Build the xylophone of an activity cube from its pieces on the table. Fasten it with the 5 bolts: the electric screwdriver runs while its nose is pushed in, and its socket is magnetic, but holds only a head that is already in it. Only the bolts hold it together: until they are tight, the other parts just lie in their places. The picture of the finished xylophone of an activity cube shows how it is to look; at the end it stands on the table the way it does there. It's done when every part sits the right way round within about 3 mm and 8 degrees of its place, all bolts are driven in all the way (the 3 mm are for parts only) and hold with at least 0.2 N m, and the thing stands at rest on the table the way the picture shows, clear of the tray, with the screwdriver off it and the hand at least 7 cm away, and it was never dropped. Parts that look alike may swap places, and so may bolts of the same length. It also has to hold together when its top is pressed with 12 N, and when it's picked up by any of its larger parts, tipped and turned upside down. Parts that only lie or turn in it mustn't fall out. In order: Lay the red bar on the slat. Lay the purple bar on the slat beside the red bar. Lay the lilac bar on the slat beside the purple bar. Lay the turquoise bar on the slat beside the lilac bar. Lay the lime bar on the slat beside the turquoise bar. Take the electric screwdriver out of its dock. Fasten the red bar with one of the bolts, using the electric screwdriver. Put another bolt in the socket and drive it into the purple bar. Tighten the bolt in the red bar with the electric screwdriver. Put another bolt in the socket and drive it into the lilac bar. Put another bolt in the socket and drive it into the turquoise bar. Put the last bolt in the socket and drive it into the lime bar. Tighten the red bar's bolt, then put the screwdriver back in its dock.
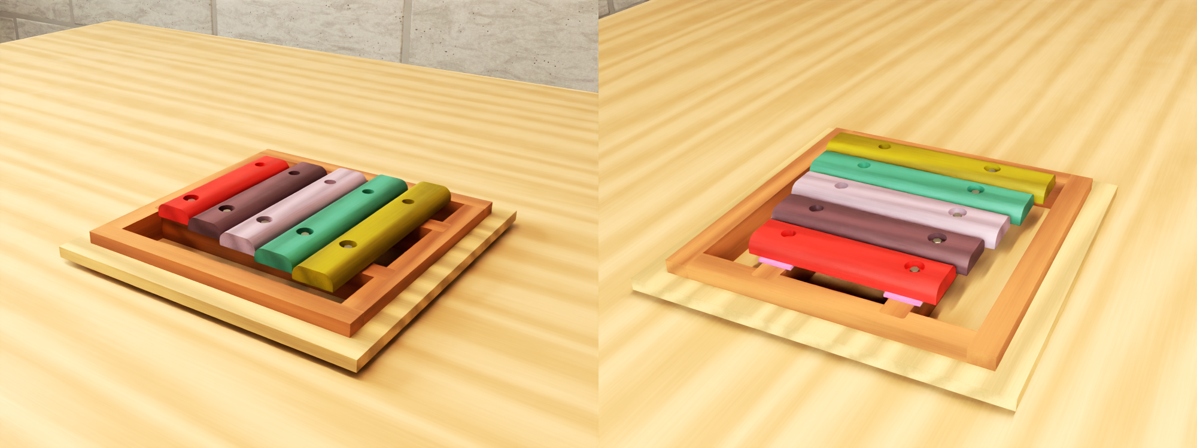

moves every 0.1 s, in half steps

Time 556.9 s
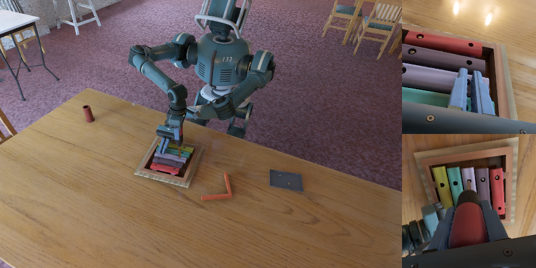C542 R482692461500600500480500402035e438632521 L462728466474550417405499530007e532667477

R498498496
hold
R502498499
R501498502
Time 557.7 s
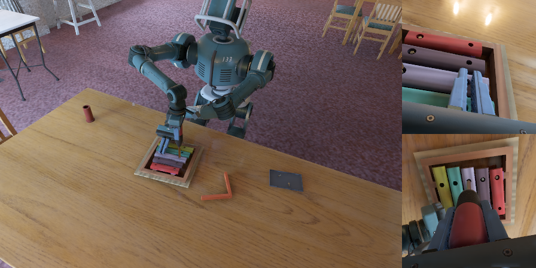C542 R482693461500600500480500402035e438632521 L462728466474550417405499530007e532667477

hold
hold
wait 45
R500500500
R500504500
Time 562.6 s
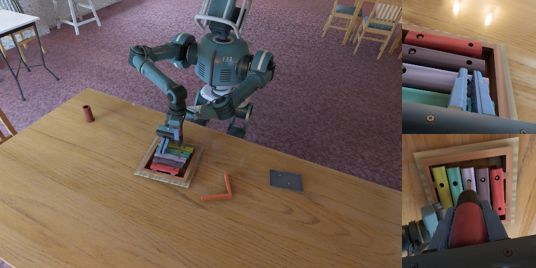C542 R482693461500600500480501402035e439632521 L462728466474550417405499530007e532667477

R500506500
R500506500
R500504500
R500504500
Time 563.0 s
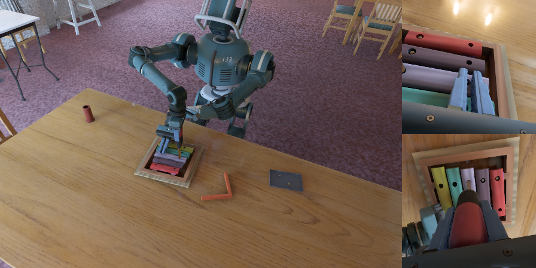C542 R482694461500600500480500402035e439633521 L462728466474550417405499530007e532667477

R501506502
R500508500
R500510500
R500512500
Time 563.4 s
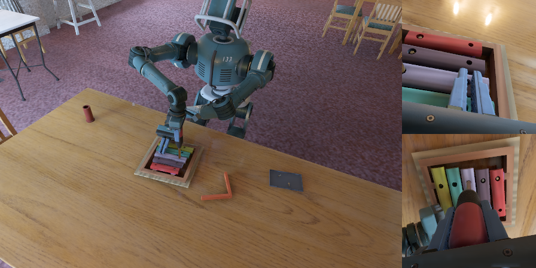C542 R482695461500600500480500402035e439633521 L462728466474550417405499530007e532667477

R500512500
hold
hold
hold
